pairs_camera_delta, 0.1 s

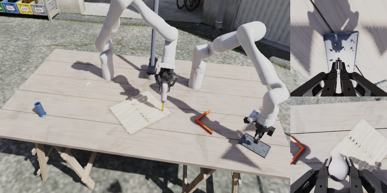R 115 -49 1249, -8 92 39, -98 -15 16, 35. L 611 237 1160, 5 77 63, 69 -49 54, 2. Camera 1017, 0 -73 -68

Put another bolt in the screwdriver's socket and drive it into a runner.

R: position x=+0 y=+4 z=+3 rotation rx=+0.0 ry=+0.3 rz=-0.2 grip=-10 | L: position x=+0 y=+0 z=+0 grip=-2
